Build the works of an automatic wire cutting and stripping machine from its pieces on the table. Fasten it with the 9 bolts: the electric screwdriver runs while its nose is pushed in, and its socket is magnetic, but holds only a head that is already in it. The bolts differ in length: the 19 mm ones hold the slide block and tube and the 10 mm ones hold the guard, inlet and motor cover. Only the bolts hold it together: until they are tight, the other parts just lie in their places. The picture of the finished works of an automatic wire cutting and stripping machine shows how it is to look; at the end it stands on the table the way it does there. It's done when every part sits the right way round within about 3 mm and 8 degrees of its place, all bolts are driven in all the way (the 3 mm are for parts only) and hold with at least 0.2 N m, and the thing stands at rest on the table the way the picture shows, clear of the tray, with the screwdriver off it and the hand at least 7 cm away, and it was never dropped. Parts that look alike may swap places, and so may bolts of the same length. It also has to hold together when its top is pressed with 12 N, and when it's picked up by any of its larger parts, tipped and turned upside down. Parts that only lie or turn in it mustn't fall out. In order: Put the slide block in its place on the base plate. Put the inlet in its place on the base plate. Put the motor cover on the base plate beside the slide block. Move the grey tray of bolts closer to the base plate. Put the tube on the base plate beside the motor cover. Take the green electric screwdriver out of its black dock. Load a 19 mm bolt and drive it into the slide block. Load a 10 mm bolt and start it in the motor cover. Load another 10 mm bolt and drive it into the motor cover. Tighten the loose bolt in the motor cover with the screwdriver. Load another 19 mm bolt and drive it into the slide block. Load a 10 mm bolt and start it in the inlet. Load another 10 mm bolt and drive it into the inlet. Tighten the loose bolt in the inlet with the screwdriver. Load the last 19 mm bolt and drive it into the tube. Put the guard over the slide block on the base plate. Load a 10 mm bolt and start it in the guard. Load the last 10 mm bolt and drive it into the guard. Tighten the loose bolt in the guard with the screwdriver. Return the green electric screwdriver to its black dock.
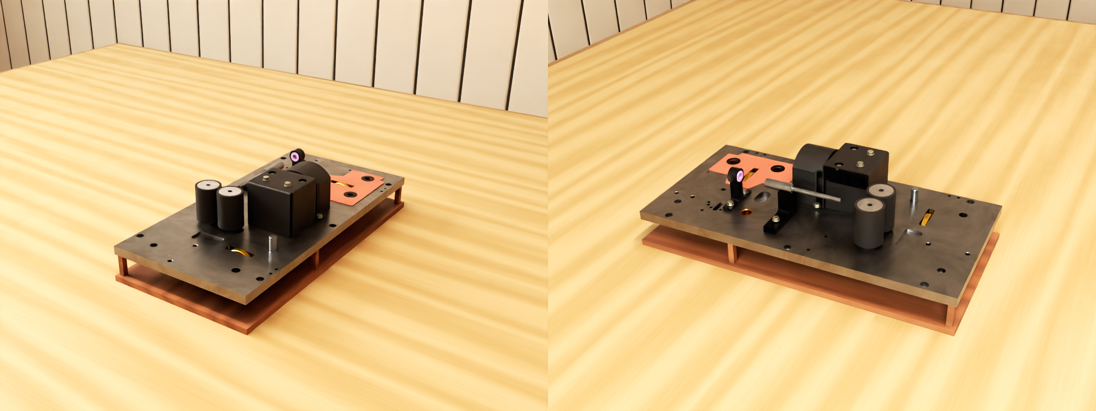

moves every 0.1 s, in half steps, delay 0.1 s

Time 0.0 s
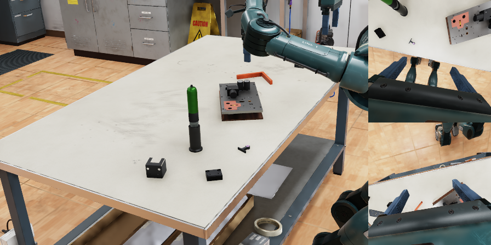C525 R629622685500600500447500415110e704574684 L552624629501600500553500585110e546588556

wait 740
R500490500 L500492500
R500476500e500476500 L500476500e500476500
R500460500e500458500 L500458500e498456499
R500450500e501446503 L500448500e498446499
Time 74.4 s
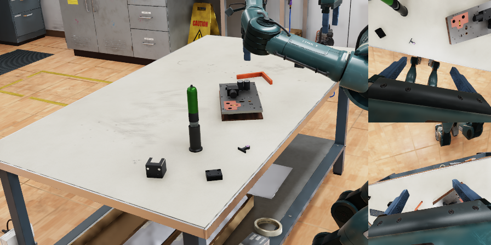C525 R628618685500600500447500415110e704569684 L552621629501600500553500585110e547583557

R500446500e501442503 L500446500e498444499
R500442500e501438503 L500442500e497440501
R501444498e501440505 L500444500e496442500
R500452500e501446510 L500452500e493450500
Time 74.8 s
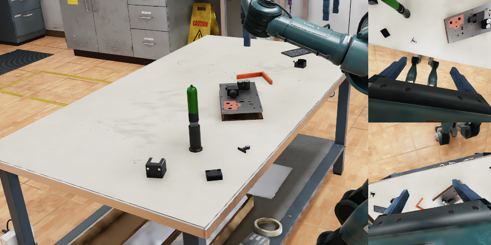C525 R629604685500600500447500415110e704557683 L552607629501600500553500585110e547571556

R500466500e501458510 L500466500e493464500
R500484500e503474511 L500484500
R500496500
hold
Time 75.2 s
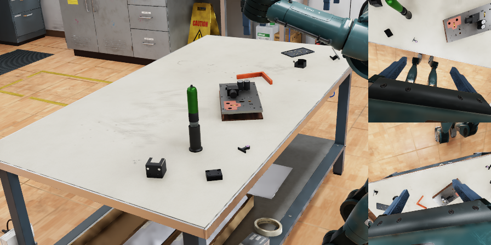C525 R629599685500600500447500415110e704551684 L552602629501600500553500585110e546565556

hold
hold
hold
hold
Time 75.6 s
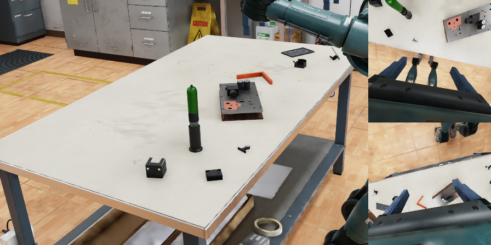C525 R629599685500600500447500415110e704551684 L552602629501600500553500585110e546565556

hold
R501500503500502500500
R503504506500506500500
R509508512500512500500
R516514521499520502500
R520520525499526502500e525524501
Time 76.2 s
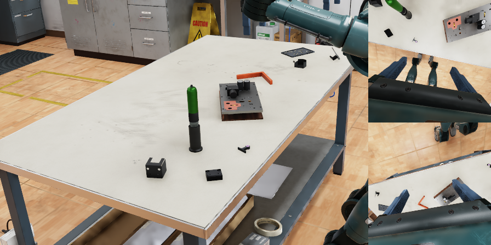C525 R630601687500600500441500419110e706554685 L552602629501600500553500585110e546565556

R524528530499532502500
R524534530498538503500e529536502
R526542531498542503500
R525550528497544501500e525548505
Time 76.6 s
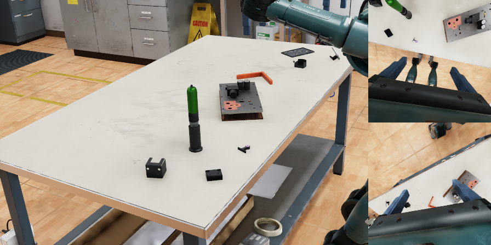C525 R635607694497600499422497437110e712563686 L552602629501600500553500585110e546565556

R521558524496544500500
R513562517495544501500e516558509
R506568510493544500500e509564512 Le499504502
R498570503494542499500e499564513
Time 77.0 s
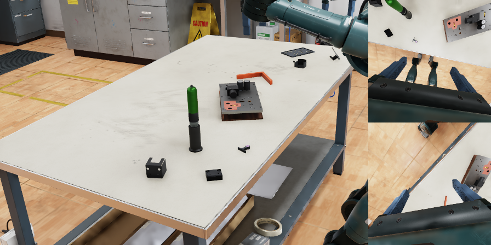C525 R639620698495600496406494467110e715575688 L552602629501600500553500585110e546565556

R489570496495538497500e491564516
R481568489496534495500
R474566485498530496500
R468560479498528496500e469552517
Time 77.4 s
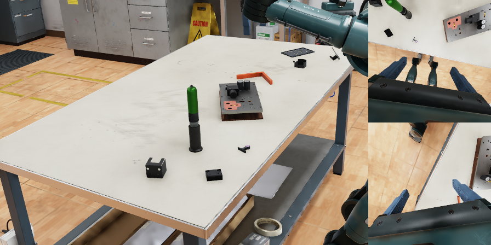C525 R636636697496600493400496494110e712588691 L552602629501600500553500585110e546566556

R463552476500524496500e462546518
R461544475505520496500e461536517
R463538476505516496500e462528515
R466532478504514498500
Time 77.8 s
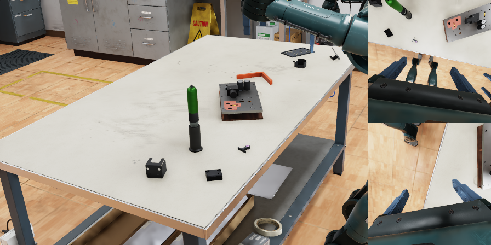C525 R628647692498600495401499512110e703597695 L552602629501600500553500585110e546565556

R469526482505510499500e466516511
R475520483505508499500
R479512488505506499500e476504509
R485510489503504499500
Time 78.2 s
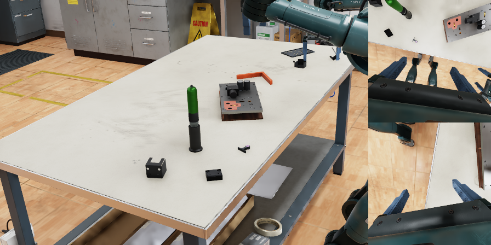C525 R621652688500600499402500520110e696600697 L552602629501600500553500585110e546566556

R490504494502502501500
hold
hold
hold
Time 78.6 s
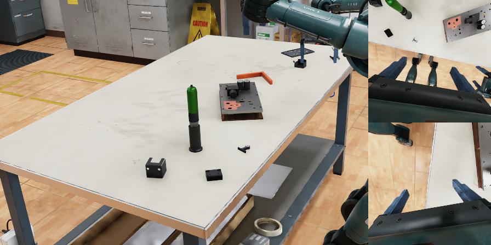C525 R620653687500600500402500521110e695600697 L552602629501600500553500585110e546566556

hold
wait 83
L496510495501496498500
L489528487502492492500
L480550475503486490494
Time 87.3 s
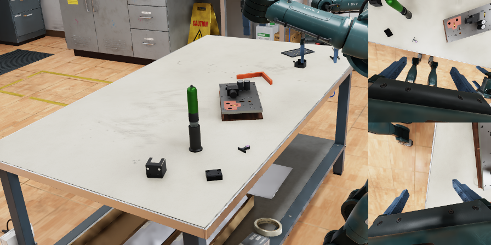C525 R620653687500600500402500521110e695600697 L551605628503600501551498586110e545568554

L473564459503484490500
L470570444503484495494
L472568431501484498500
L477566423498484499496
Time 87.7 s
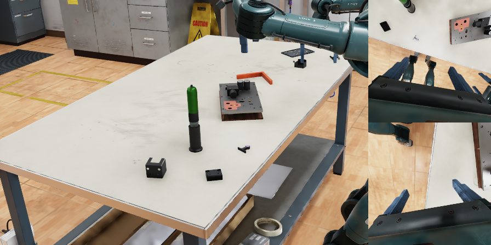C525 R620653687500600500402500521110e695600697 L546617618507600503541494591098e539577540

L479564416497484501500
L479564416497486501495
L479564419497486501500
L479566419499486502496e504524417
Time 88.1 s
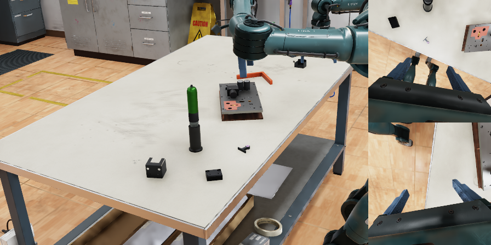C525 R620653687500600500402500521110e695600697 L541632601506600503531495595089e537584522

Re498498499 L480566415499486502500
L479564412497486501497e514524416
Re500494500 L479564412497484501500
L482566411497484501496
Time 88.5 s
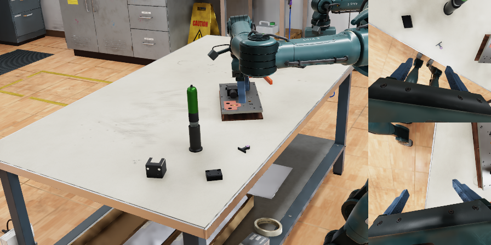C525 R620653687500600500402500521110e695601697 L536648579505600502518497598082e540589503

L484560415499486502500
L487564414499486502495
L486566416499486502500
L486566416499486502496
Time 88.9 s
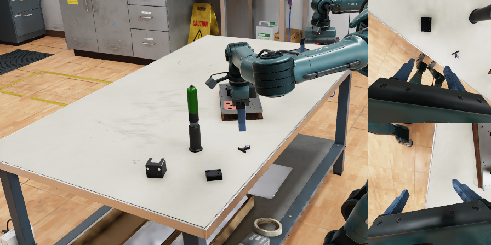C525 R620653687500600500402500521110e695600697 L533662561503600502507498600073e547593487

L486562416499484502500
L485562418498484503496
L485564422498484503500
L485560434499486502500
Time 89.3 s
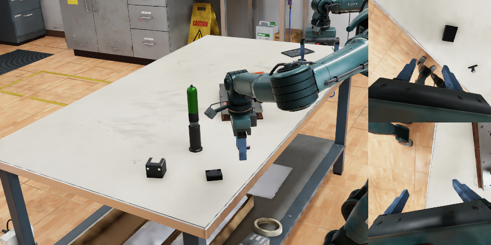C525 R620653687500600500402500521110e695600697 L530674545501600501497499600065e555595476

L488552452500490500500
L493534473
L497514489
L499502497499500502500
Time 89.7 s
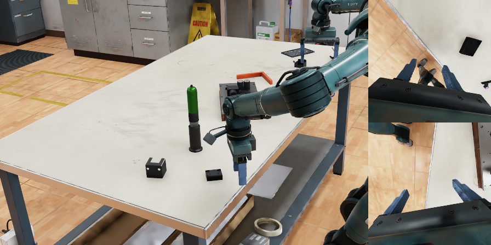C525 R620653687500600500402500521110e695600697 L528684536501600502491499600065e557596474

hold
hold
hold
B501500500
B508496500
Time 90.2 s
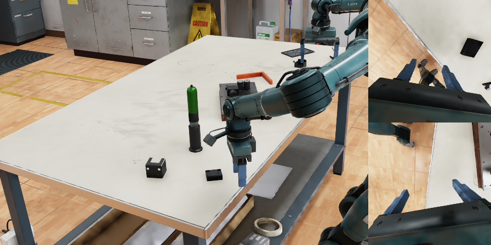C525 R620653687500600500402500521110e695600697 L528684536501600501491499600065e557596474

B522490500
B536483500
B545479501
B547478501
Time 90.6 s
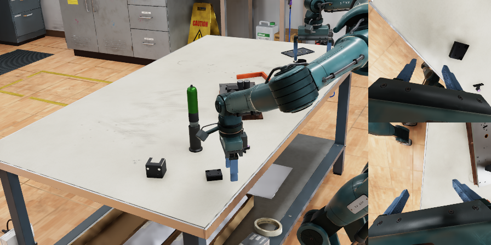C525 R612653700500600500402500520110e687600710 L520684548501600501491499600065e549596486

B542480500
B531485500
B516493500
hold
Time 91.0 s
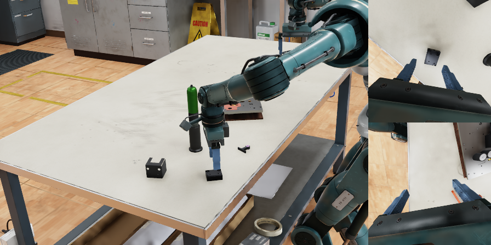C525 R603653714500600500402500520110e678600723 L511684562501600501491499600065e540596499

hold
hold
hold
hold
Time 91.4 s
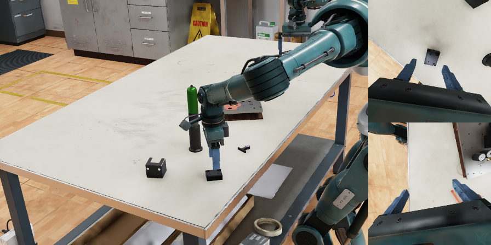C525 R603653713500600500402500520110e678600722 L511684561501600501491499600065e541596499

hold
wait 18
L500506500500500500497
L499520502
L498536503500502500496
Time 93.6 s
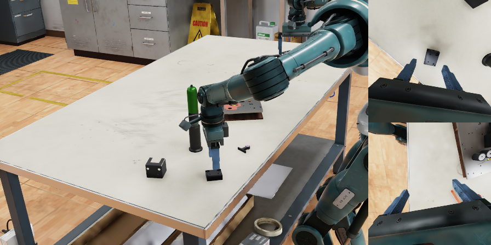C525 R603653713500600500402500520110e678600722 L511686561501600501491499600062e540597500

L498542503499502502500
L498540503499502502496
L496530502
L497522501500500500497
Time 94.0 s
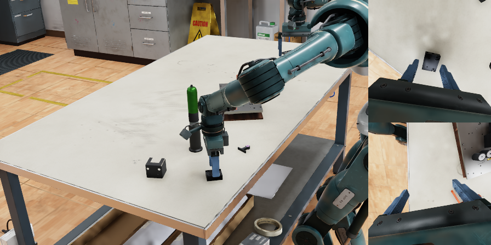C525 R603653713500600500402500520110e678600722 L511694562500600501492499600054e538600503

L498518499
L500514500
L499508502
hold
